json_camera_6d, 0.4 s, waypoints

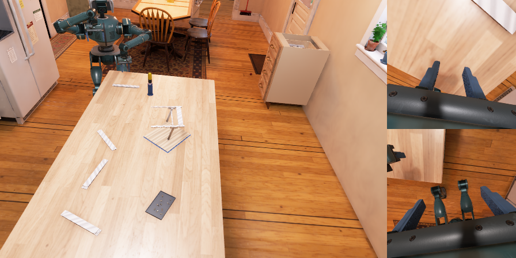R -804 -737 2111, -9 76 64, -95 14 -29, 110. L -593 -512 2241, -9 76 64, -94 15 -31, 46. Base. Camera 1180, 9 -76 -64
{"right": {"position": [-0.804, -0.737, 2.111], "rotation": [0.307, 0.635, -0.709, -0.948, 0.135, -0.289], "gripper": 0.110}, "left": {"position": [-0.593, -0.512, 2.241], "rotation": [0.335, 0.630, -0.701, -0.938, 0.151, -0.312], "gripper": 0.046}, "base": [0.000, 0.000, 0.000]}

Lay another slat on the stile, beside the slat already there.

{"right": {"position": [-0.804, -0.736, 2.111], "rotation": [0.306, 0.635, -0.709, -0.948, 0.136, -0.288], "gripper": 0.110}, "left": {"position": [-0.593, -0.513, 2.241], "rotation": [0.334, 0.631, -0.700, -0.938, 0.152, -0.311], "gripper": 0.046}, "base": [0.006, -0.062, 0.181]}
